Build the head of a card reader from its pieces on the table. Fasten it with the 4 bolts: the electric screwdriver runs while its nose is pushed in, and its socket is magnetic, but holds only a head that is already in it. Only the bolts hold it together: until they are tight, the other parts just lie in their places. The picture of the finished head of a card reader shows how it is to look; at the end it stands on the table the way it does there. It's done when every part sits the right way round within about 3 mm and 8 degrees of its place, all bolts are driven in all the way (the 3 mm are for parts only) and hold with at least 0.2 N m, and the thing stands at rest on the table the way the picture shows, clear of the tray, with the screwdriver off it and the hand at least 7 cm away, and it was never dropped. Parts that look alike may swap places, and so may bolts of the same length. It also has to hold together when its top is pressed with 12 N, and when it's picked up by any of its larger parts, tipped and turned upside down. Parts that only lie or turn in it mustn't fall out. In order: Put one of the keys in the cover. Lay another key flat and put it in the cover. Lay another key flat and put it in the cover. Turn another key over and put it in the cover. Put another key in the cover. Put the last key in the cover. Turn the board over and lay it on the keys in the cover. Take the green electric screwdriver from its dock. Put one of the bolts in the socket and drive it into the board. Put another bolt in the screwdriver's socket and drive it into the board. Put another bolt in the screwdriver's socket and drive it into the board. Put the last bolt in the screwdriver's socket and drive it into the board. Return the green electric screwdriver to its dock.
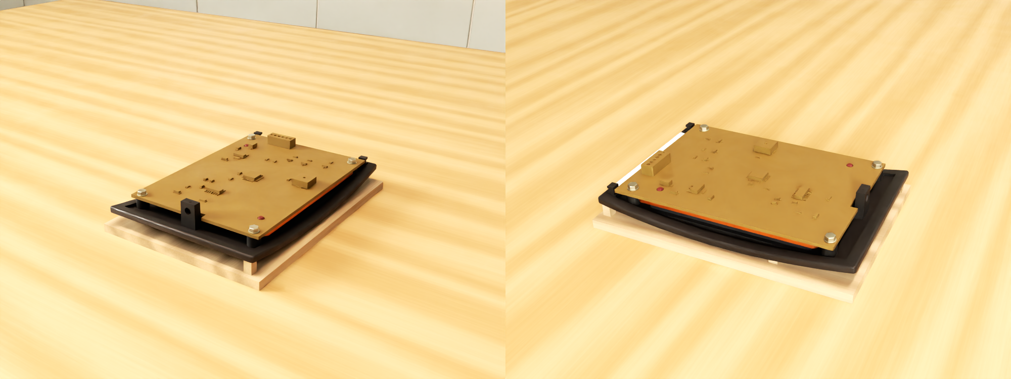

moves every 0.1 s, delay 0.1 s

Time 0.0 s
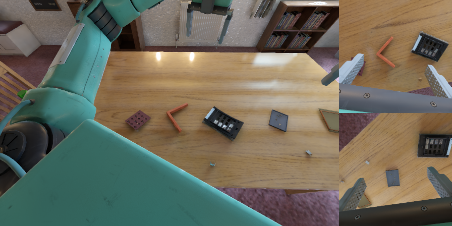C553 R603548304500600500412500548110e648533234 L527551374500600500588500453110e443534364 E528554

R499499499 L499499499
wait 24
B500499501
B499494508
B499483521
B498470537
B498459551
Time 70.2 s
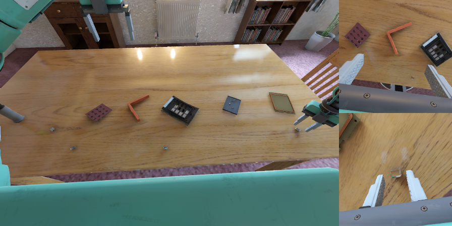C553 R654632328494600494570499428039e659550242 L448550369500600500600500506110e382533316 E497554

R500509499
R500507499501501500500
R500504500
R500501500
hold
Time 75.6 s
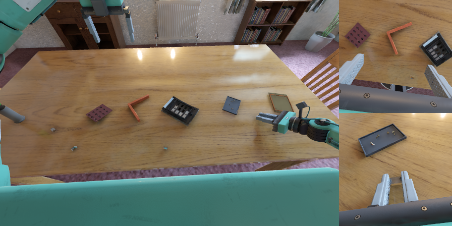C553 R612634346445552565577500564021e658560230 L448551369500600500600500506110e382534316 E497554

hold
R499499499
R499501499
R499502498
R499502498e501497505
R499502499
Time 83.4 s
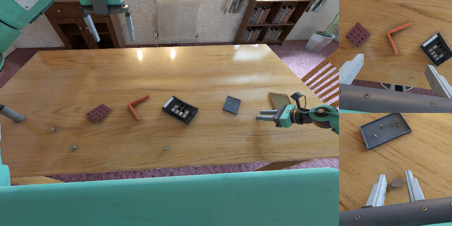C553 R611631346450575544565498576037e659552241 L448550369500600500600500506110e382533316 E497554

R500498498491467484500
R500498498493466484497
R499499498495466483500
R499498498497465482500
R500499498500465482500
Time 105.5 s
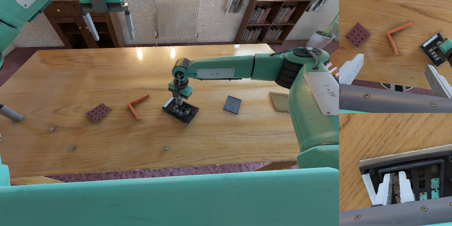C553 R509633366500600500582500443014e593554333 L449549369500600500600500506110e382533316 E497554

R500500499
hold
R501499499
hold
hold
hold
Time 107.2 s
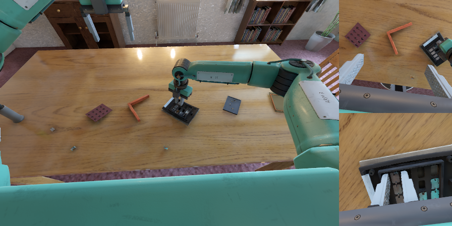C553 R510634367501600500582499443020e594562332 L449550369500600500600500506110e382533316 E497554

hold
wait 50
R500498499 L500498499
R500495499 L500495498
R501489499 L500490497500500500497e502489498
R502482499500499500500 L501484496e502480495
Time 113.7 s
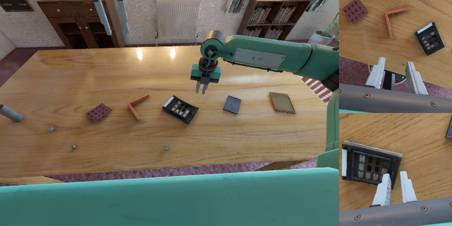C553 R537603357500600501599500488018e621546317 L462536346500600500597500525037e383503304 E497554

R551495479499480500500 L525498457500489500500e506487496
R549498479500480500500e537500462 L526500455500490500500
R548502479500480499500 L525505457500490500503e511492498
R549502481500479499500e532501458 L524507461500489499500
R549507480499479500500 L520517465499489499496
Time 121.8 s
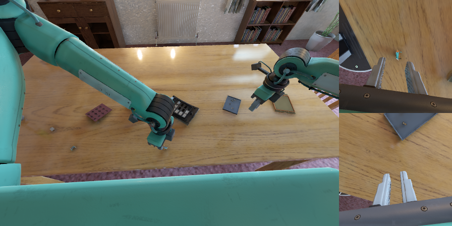C553 R587607338500600500582500557018e653549272 L490620303500600500535500594036e412520325 E497554

L501505501501465502500
L502507501501459502500e509503502
L503508502500456502500
L502507502500455502500
L502506501499455502500e505505503
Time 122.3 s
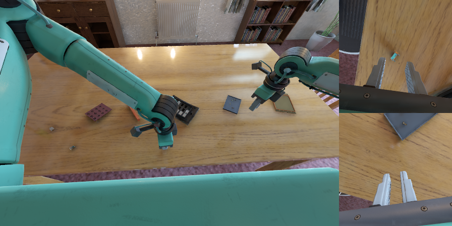C553 R587606338500600500582500557018e653549272 L491623304496600498467500594036e416522327 E497554

L502507500499456501500
L503507500499458501500
L502508501499460501500
L501508501499467501500e501506502
L500507500499475501500
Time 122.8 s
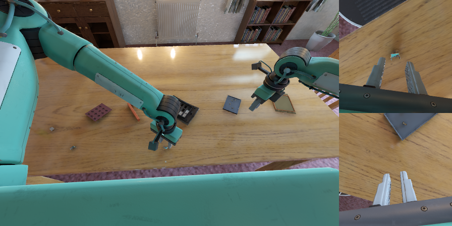C553 R587607338500600500582500557018e653549272 L492628305497600493411500545036e417525328 E497554

L501505499500485500500
L500504499500493500500
L499502499500497500500
hold
hold
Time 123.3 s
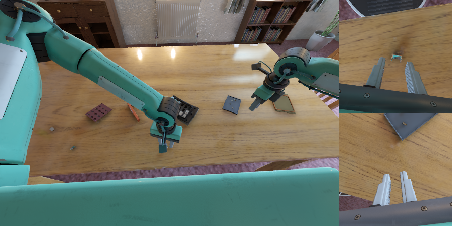C553 R587607338500600500582500557018e653549272 L493630305498600492403500526036e417527328 E497554

hold
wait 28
L500501499
L500502499
L500505500500500500503
L499507500500501500500
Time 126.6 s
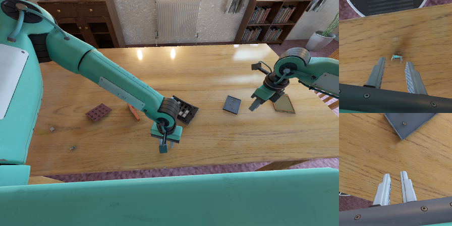C553 R587607338500600500582500557018e653549272 L493632305498600492403500526038e417528329 E497554

L499509499500501500495
L498510498
L498509499
L499505500
L499502500
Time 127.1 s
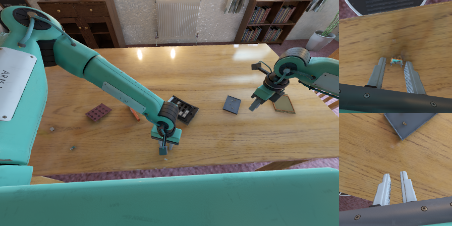C553 R587607338500600500582500557018e653549272 L492636305497600491404500527033e418531329 E497554

hold
L499500499
L499500499500500499496
hold
L499499499500500500496
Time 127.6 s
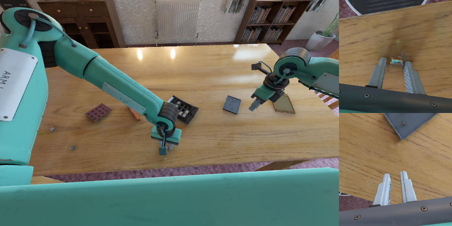C553 R587607338500600500582500557018e653549272 L492637305498600491404500527029e418532329 E497554

L499499499501500500496
L500499499501500500496
L499499499500500500496
L499499500500500500496
L499499500500500500496
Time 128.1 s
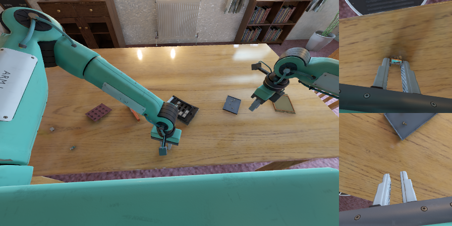C553 R587607338500600500582500557018e653549272 L492637305498600492404500527021e418532329 E497554

hold
L500500499500500500496
hold
L499499499500500500505
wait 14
L499497499
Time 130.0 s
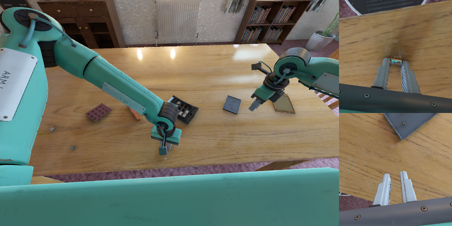C553 R587607338500600500582500557018e653549272 L492636305498600492404500527021e418532329 E497554

L499493499
L498489500502501499500
L497485501504503498500
L496484504508506497500e496481495
L496486509513509495500
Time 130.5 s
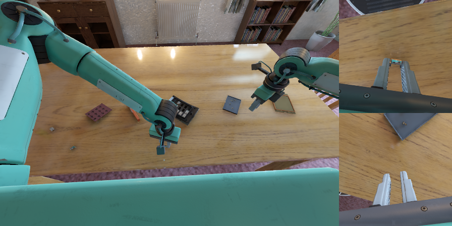C553 R587607338500600500582500557018e653549272 L491631306500600498405501531021e416526328 E497554

L494491512519512492500
L491495514523515490500
L489498515524517487500
L489498515524517485500
R499499499 L490498515523517483500e437545487
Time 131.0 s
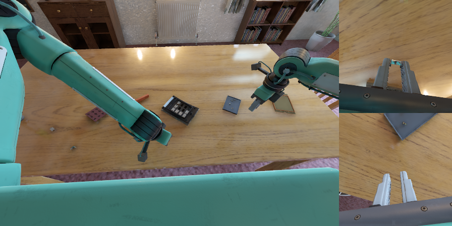C553 R587607338500600500582500557018e653549272 L487629314523591533417501556021e403526325 E497554

L491498515522517482500e421565476
L491499512517513486500e432559472
Re500501501 L495499507511508490500e447554470
L498500505508506492500e450568461
Re500507501 L498501506507506493500e451580450
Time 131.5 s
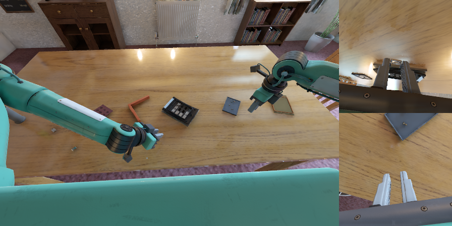C553 R588608337500600500582500557018e653550272 L485628319551572547431502572021e371557310 E497554

L495498507507506493500e458574443
L494499506507505493500e470562444
L495503506507505492500e477557442
L496506507507506491500e483548445
L496508506507506492500e488534456
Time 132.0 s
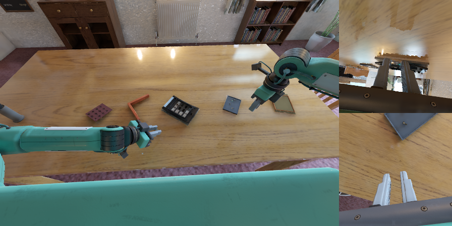C553 R588607338500600500582500557018e654549272 L483629323564559549439501579021e356589282 E497554

L497508504505504494500e494522471
L498507502503502497500
L499506500e500510490
L499504500
hold
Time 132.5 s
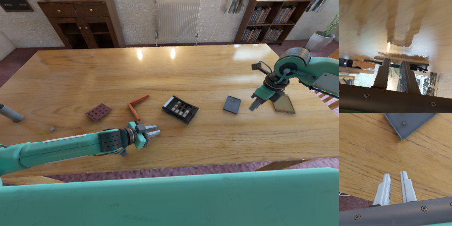C553 R588607338500600500582500557018e653549272 L482633325569553549442500582021e355596272 E497554

hold
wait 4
L500501499
L501502499e502507495
L501503499
L500503498e502509493
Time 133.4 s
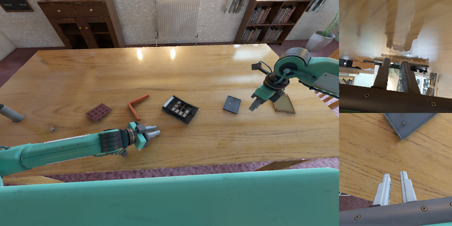C553 R588607338500600500582500557018e653549272 L482634325569553549442500582021e355599271 E497554

L499503498
L499503498e501507493
L499503499
L500503499500500499515e502507494
L500499499500500500513e500499501
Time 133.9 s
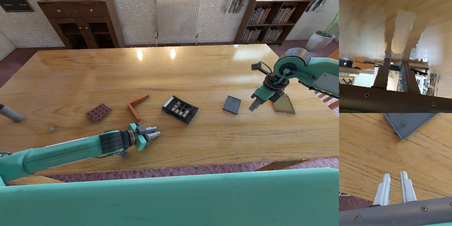C553 R588607338500600500582500557018e654549272 L482635325569553549442500582022e356602267 E497554

hold
hold
hold
hold
hold
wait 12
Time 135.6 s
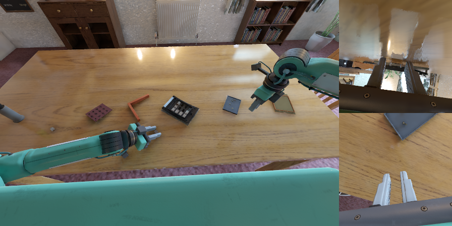C553 R588607338500600500582500557018e653549272 L482635324569553549442500582034e356601268 E497554

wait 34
L499499500499500501500
L498497500498500503500e502500505
L499494500496501506500e504499511
L499491499494503510500
L499490499492508513500
L499492499491514516503
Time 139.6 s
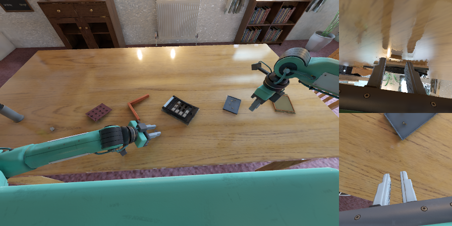C553 R588607338500600500582500557018e654549272 L482632325564564543445499584034e357596277 E497554

L499493498492521518500
L499494497493528518496
L499497498495532517500
L498498499497534517496
L499499499499534518500
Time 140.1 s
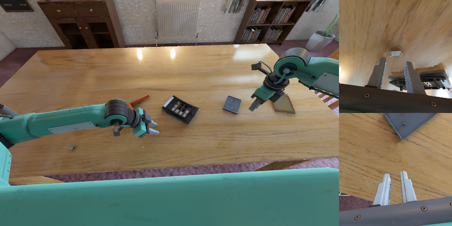C553 R588607338500600500582500557018e653549272 L481630324551585508488498599029e364580298 E497554

L499499498502534518500
L499499498504535517500
L499499498506535516500
L499499499508534515500
L498500499509532514497
